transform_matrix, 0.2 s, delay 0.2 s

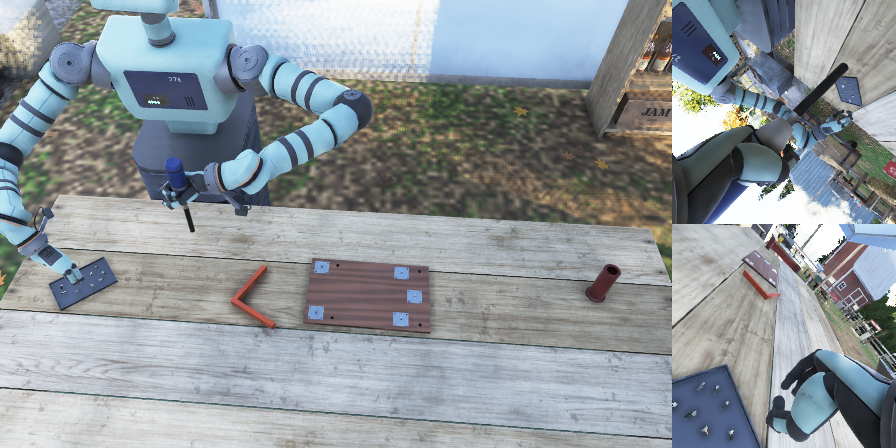R 549 -167 847, 0 0 -100, 48 88 0, 4, tips 15 27 90, 15 52 92, 6 37 62. L 508 99 1097, 70 -70 -14, 71 69 15, 0, tips 31 -53 86, 16 -30 63, 4 -28 60. Base. Camera 1201 517 1905, -63 -5 -77, -7 100 0
right matrix: -0.877 0.481 -0.005 0.549 0.481 0.877 -0.001 -0.167 0.003 -0.003 -1.000 0.847; gripper: 0.004; thumb: 0.015 0.027 0.090; index: 0.015 0.052 0.092; middle: 0.006 0.037 0.062
left matrix: 0.004 0.714 0.700 0.508 0.204 0.685 -0.699 0.099 -0.979 0.146 -0.143 1.097; gripper: 0.000; thumb: 0.031 -0.053 0.086; index: 0.016 -0.030 0.063; middle: 0.004 -0.028 0.060
base: 0.000 0.000 0.000

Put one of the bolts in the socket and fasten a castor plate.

right matrix: -0.877 0.481 -0.004 0.550 0.481 0.877 -0.003 -0.167 0.002 -0.005 -1.000 0.846
left matrix: 0.014 0.782 0.623 0.489 0.212 0.606 -0.767 0.087 -0.977 0.143 -0.157 1.092; thumb: 0.029 -0.064 0.080; index: 0.017 -0.037 0.042; middle: 0.005 -0.036 0.042
